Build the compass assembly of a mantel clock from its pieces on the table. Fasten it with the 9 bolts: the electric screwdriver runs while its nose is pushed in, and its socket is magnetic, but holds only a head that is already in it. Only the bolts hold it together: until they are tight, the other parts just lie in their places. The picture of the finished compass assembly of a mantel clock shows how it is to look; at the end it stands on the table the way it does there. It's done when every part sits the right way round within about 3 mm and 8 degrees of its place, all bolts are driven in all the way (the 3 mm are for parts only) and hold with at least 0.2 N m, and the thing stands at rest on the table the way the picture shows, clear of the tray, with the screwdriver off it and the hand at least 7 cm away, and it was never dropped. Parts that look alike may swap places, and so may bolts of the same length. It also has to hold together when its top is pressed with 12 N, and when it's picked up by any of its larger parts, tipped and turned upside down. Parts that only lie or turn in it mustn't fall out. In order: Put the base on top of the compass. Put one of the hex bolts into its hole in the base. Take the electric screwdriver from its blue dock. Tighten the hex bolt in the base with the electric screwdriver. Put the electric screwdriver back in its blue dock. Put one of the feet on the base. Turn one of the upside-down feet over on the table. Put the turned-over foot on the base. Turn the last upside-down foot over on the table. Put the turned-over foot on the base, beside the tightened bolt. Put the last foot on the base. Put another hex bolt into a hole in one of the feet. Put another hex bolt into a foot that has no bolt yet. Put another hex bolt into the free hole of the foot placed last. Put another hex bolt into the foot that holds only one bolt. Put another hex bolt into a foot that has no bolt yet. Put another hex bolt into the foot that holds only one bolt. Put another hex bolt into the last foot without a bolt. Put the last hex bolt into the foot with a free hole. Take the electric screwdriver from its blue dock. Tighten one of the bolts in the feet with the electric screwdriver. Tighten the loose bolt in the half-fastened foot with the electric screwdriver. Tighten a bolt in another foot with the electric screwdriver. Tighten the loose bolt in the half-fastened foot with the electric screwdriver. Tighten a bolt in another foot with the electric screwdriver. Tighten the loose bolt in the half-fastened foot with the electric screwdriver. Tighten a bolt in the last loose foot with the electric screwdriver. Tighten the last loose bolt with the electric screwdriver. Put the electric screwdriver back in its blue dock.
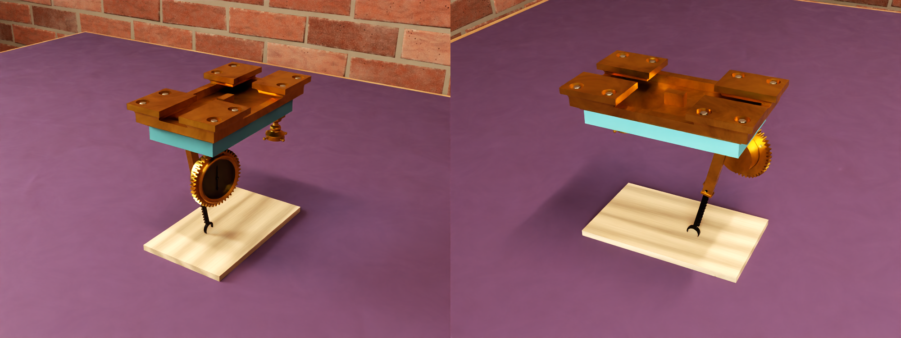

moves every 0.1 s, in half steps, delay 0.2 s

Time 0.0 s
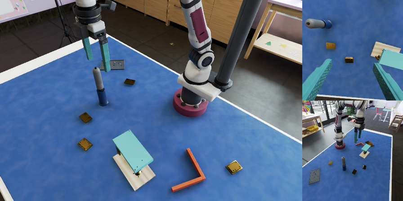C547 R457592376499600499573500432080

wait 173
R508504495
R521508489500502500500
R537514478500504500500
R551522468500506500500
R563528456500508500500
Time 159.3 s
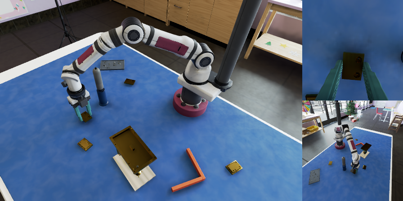C547 R426674387499600499570502571037

R546438456500502500500
R553436453501502498500
R557438451499504497500
R560440450
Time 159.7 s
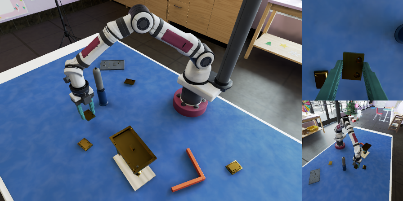C547 R435661379498600499571502570037

R562442449499502497500
R566440447499504497500
R566440447
R567444450499504497500
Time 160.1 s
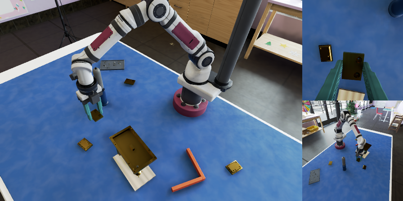C547 R448649369499600499573502568037

R569446454
R572444453499504497500
R571452447499504497500
R571464443499504497500
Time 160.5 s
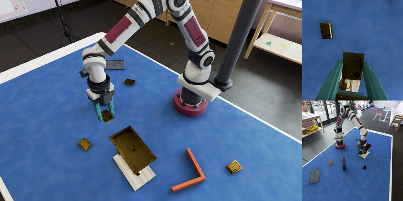C547 R462638359499600498575502567037

R569476439499504497500
R566484440498504499500
R564492439498506499500
R566500435498506499500
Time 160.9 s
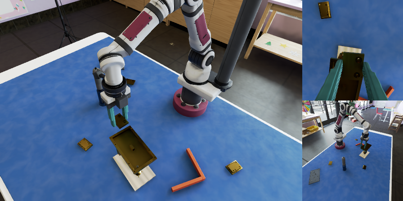C547 R477632347499600498577502564037

R567508431499506497500
R563516429499504497500
R557518434498504499500
R554518444498504499500
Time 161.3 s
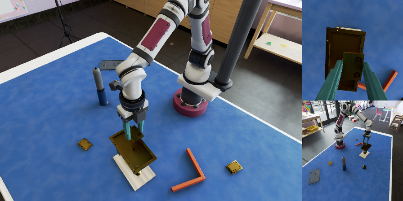C547 R490633333500600499579501561037

R543512458
R528508470498502499500
R515502483
hold
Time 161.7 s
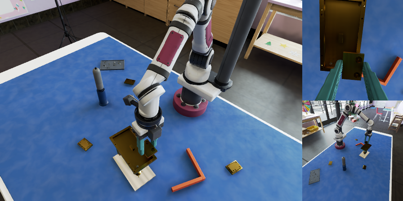C547 R499636324500600498580501560037

R501500498
hold
hold
hold
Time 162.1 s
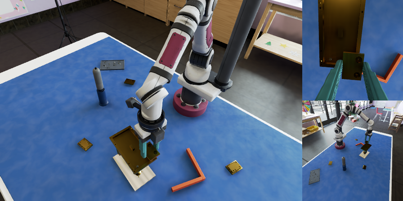C547 R500637323500600498580501559037

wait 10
R500500500
R500506500
R499512502
R499518502
R499520502500498500500
R500516500
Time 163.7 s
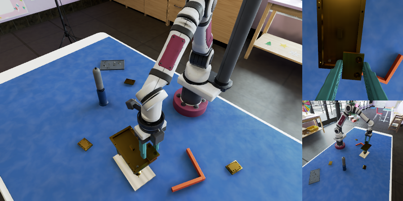C547 R500639324500600498580501559037

R500510500
hold
R500502500
hold
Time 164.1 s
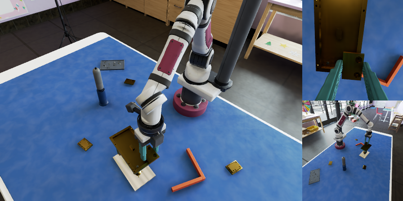C547 R500641324500600498580501560037

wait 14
R500502500500500500514
R500502500500500500509
hold
R500500500
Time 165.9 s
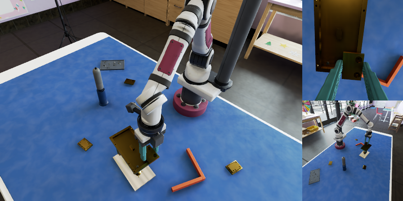C547 R500642324500600498580501560046

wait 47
R500496500
R500488500
R495480504
R488472511500498500500
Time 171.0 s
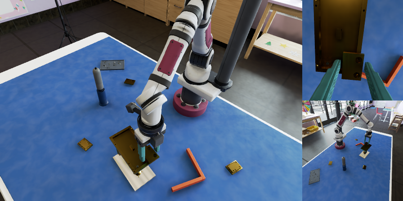C547 R500641324500600498580501560046

R475470525500494500522
R460476541500492500500
R448486553500490500500
R441496557500488500500
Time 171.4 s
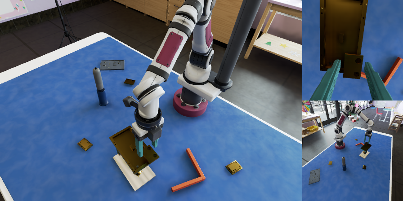C547 R496636327500600498578501562057

R432502556502486501500
R424502554502484501500
R417504547502486501500
R406512541502486501500
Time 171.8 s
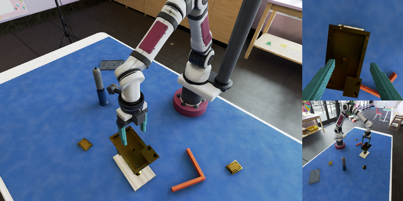C547 R483635339500600497572502569068

R403524531502488501500
R409536526502490501500
R418550522501490503500
R423560521501492503500
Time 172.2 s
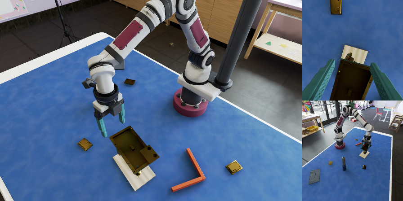C547 R464638346501600498565501576068

R425568519501492503500
R426574517501492503500
R428580517500494504500
R433582517500496504500
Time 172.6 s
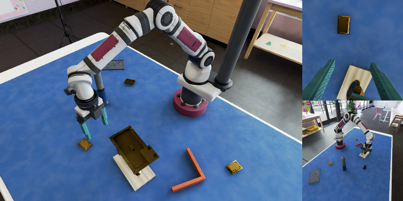C547 R448650351502600499561500580068

R444576514500496504500
R457566509499496502500
R470552503
R485534498
